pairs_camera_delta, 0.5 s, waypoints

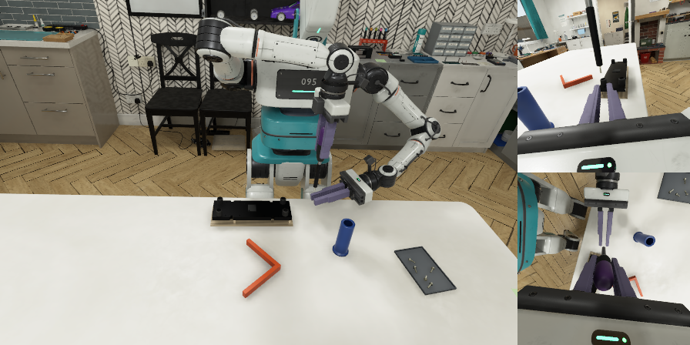R 182 -63 884, -4 81 58, 20 57 -79, 31. L 186 85 993, -95 28 -15, -29 -56 77, 14. Base. Camera 718, 4 -81 -58

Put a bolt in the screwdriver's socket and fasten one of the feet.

R: position x=-36 y=+0 z=+12 rotation rx=-1.2 ry=+23.6 rz=+16.8 grip=-10 | L: position x=-11 y=+0 z=-1 rotation rx=+0.0 ry=+1.0 rz=-0.5 | base forward=+0 left=+0 turn_left=+0.0
